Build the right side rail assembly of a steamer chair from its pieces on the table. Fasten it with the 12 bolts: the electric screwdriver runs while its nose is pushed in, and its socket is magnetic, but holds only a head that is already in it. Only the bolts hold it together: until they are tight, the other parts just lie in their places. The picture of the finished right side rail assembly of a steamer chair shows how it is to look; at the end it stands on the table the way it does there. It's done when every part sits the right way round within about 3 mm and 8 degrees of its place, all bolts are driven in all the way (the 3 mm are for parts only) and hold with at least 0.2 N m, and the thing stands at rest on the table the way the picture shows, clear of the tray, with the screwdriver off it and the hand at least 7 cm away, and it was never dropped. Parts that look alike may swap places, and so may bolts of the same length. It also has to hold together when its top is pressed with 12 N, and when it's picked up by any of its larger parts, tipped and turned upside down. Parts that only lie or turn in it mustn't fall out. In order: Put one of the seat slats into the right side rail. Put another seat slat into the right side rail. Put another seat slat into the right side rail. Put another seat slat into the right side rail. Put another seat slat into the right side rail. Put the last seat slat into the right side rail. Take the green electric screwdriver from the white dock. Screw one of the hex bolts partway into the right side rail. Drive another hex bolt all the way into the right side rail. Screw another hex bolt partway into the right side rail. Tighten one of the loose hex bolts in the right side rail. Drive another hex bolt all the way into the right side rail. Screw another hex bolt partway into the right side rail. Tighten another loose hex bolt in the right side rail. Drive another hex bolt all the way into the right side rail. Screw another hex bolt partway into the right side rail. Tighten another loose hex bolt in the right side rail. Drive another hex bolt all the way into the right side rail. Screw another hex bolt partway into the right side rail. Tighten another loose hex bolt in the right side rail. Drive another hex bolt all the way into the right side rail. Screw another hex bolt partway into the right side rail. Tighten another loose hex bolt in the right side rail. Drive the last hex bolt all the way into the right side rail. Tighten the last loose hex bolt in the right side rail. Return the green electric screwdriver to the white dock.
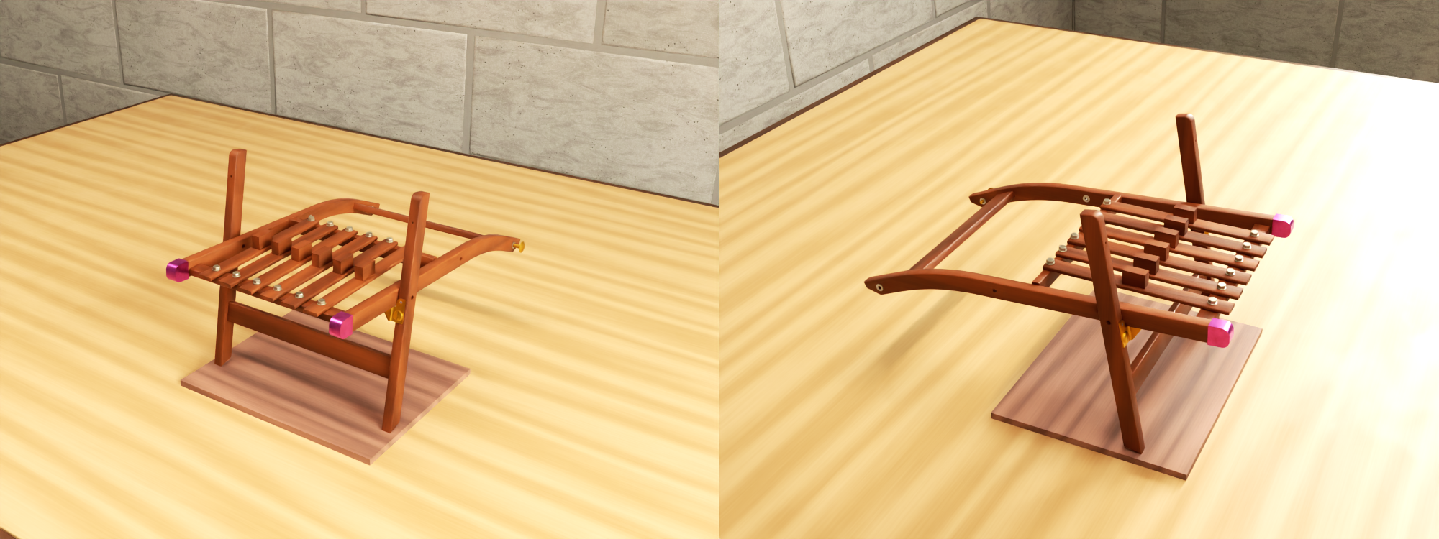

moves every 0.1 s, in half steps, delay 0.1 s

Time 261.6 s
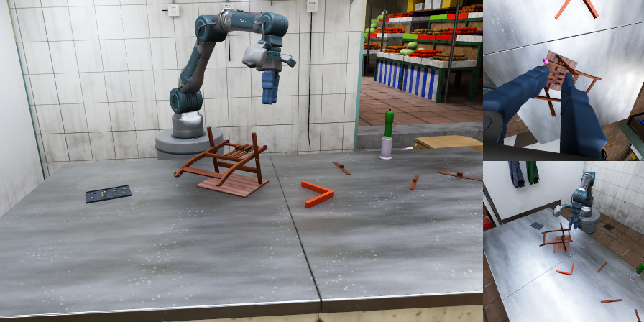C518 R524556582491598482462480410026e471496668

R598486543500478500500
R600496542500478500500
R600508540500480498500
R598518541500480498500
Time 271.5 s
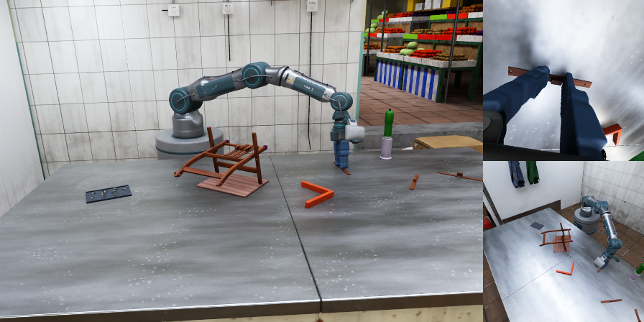C518 R595629610503598480513480403025e513543669

hold
hold
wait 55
R498498500
R498484500500496502500
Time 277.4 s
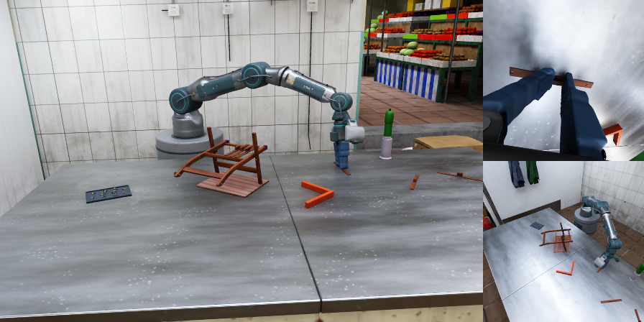C518 R595630610503598480513479403017e513543669

R494466499501490504500
R477444497504472507500
R455432492507454511500
R433430487509442514500
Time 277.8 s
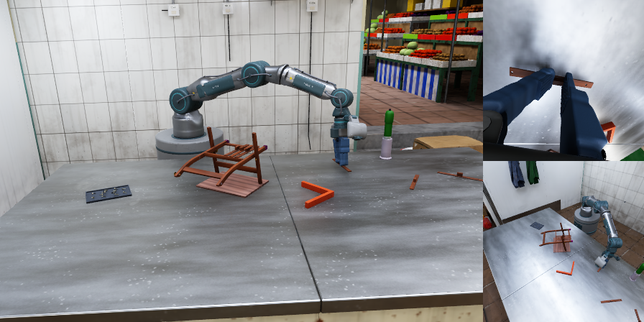C518 R593623609502598481527482406017e510537669

R416434483511440514500
R405438481511440512500
R401442480511440510500
R401448480510442508500
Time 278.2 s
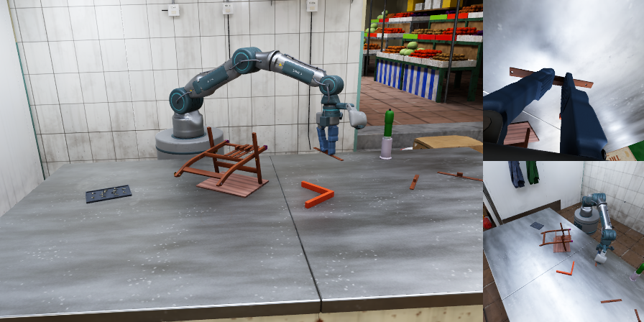C518 R578612606500599488561490421017e502525667

R399452481512444507500
R399454481512444506500
R399454481511444504500
R399458483511444502500
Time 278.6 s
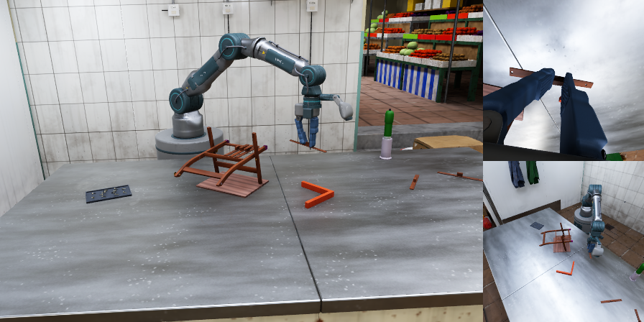C518 R556601601499600495590499456017e487509665

R397460483510444500500
R395464482510444500500
R395464480510444498500
R395468480509444496500
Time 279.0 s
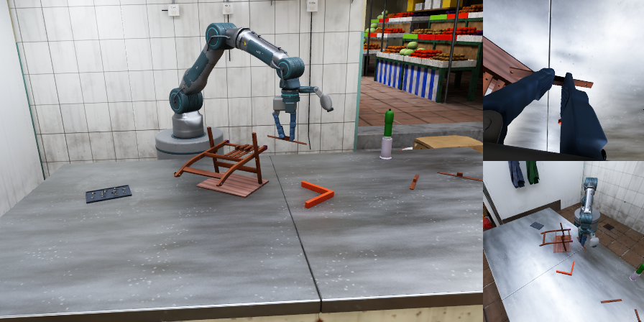C518 R535594597500600502600500495017e474500665

R393470482509444494500
R393474482508442492500
R393478482508440492500
R393482480508440490500
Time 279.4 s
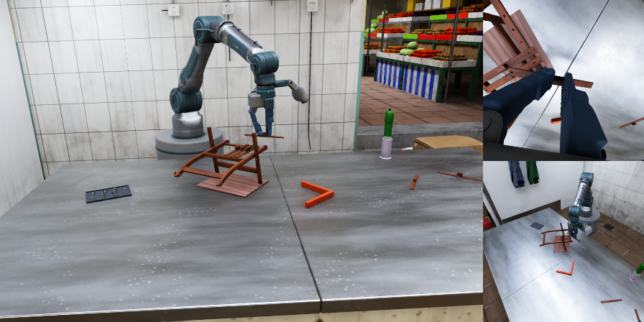C518 R514588593504600508594493535017e462495664

R395486480506440488500
R407496481503442487500
R423506485503446487500
R444516490501454487500
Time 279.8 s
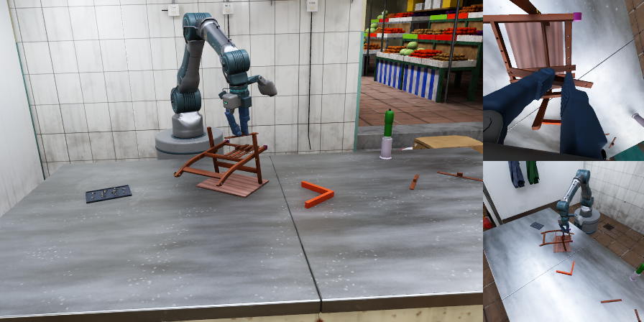C518 R494587589509599514571484569017e453493662

R464522494502464489500
R481524498501478494500
R492524502500490498500
R499516502
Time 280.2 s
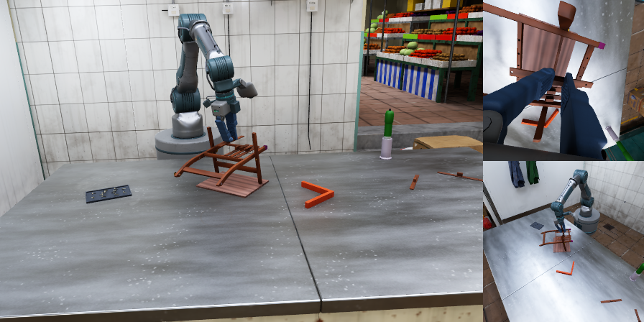C518 R488591587512598518553479582017e450494660

hold
hold
hold
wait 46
R499502502
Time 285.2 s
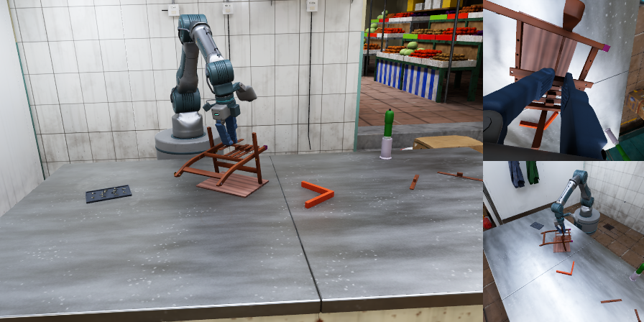C518 R488594587511598517552479583017e451494659

R501510504
R501514504
R501512504
R499510502
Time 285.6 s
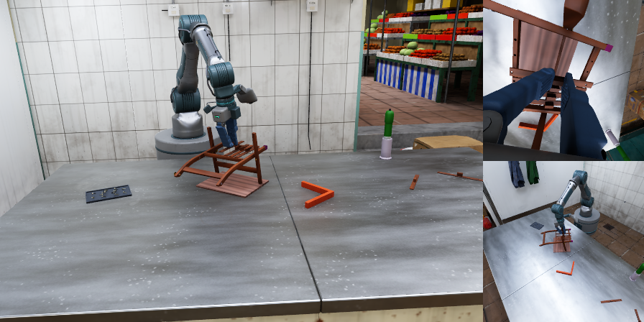C518 R488596587511598517552479583017e451495659

R499508502
hold
hold
hold
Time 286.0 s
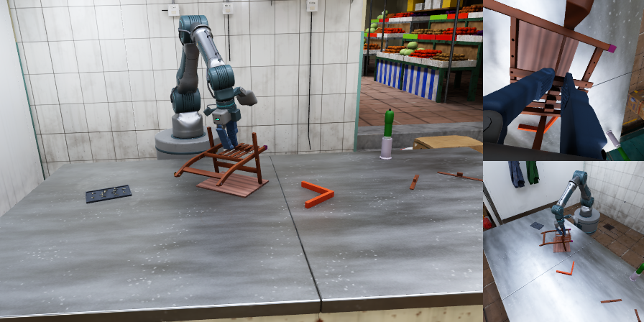C518 R488598587511598517552479583017e451495658

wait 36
R499500502500500498500
R496502501
R496502501
R498500500500500498500
hold
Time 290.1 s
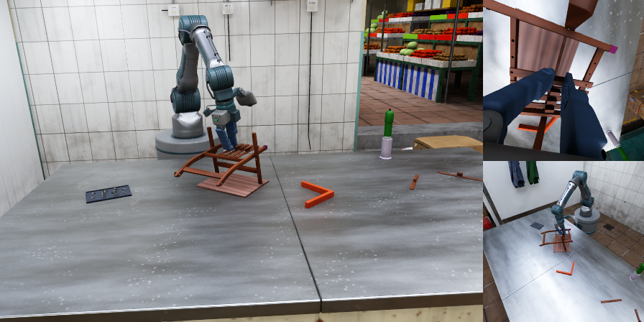C518 R488598587512598517552479583017e451495658

hold
R499500502
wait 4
R499500502502500500515
R499500502502500500506
hold
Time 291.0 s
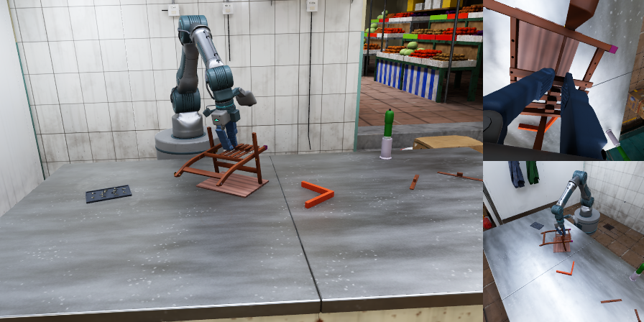C518 R488598587513598518552478583022e451495658

hold
hold
hold
R499500502500500500504
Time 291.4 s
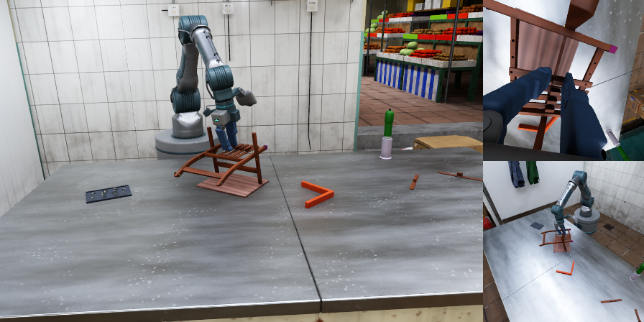C518 R488598587512598517552479583022e451495658

R499496502
R500492502
R499488502
R501482504
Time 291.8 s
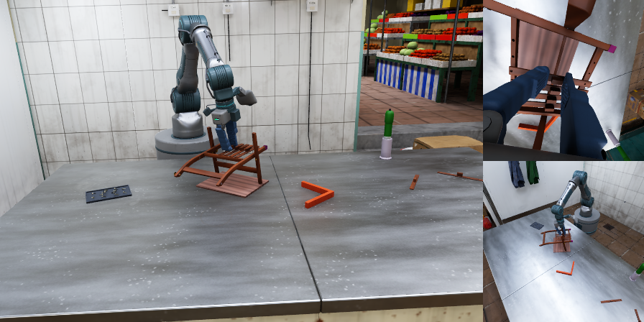C518 R488597587512598517552479583026e451495658

R499476504
R499476504
R499476502
R499478502
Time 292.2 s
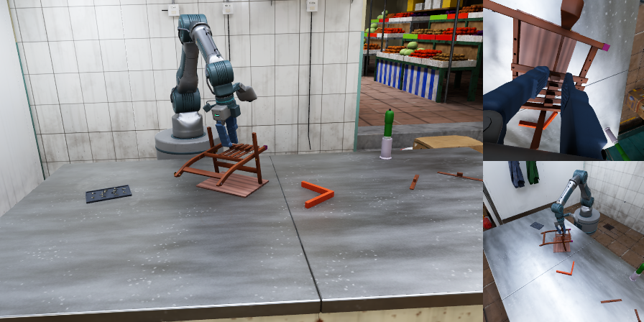C518 R488593588512598517552479583026e450494660

R499486502
hold
R499496502
hold
hold
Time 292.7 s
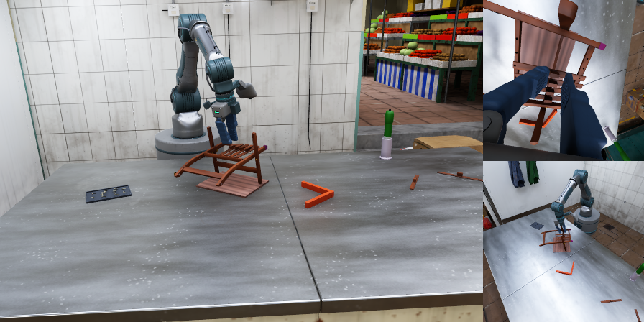C518 R489591588512598518552479583026e450494660

hold
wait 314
R498484500498500499500
R498466500493500497500
R498444500489500496500
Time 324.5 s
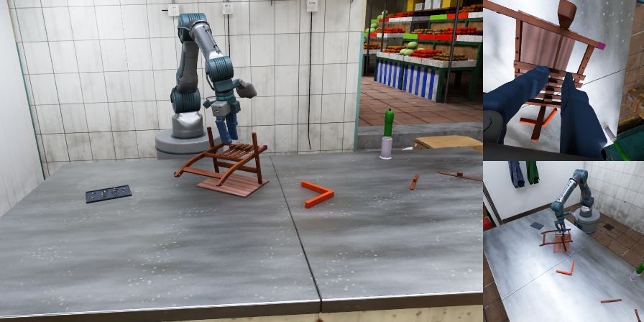C518 R489590588513598517552479583026e450493660

R498432500486500495500
R500432500488500494500
R498440500489500496500
R498452500491500498500
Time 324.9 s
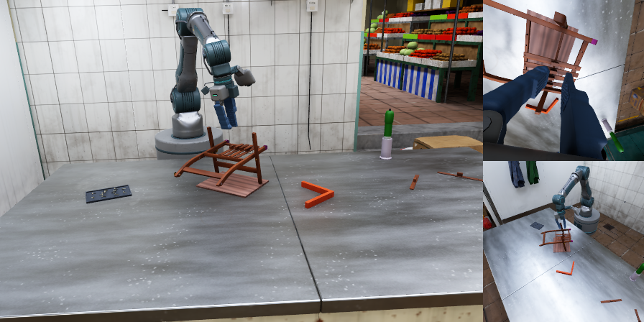C518 R489576587516598507551485585026e447487669

R498464500493500497500
R500480500
hold
R499496502
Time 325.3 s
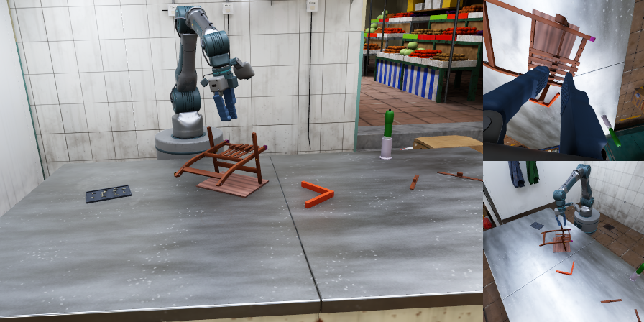C518 R489572587517598505551487585026e446486671

hold
hold
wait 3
B500503500
B500510500
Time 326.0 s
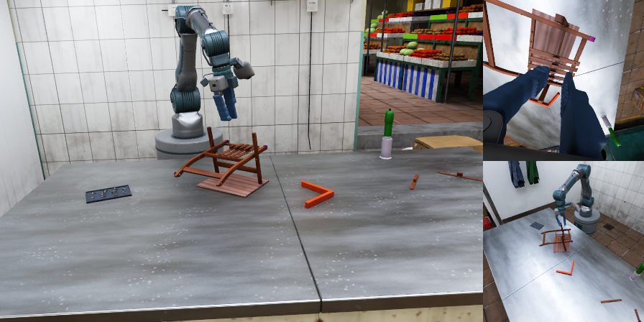C518 R489571587517598505551487585026e447486671

B499519500
B499529500
B499537500
B499545500
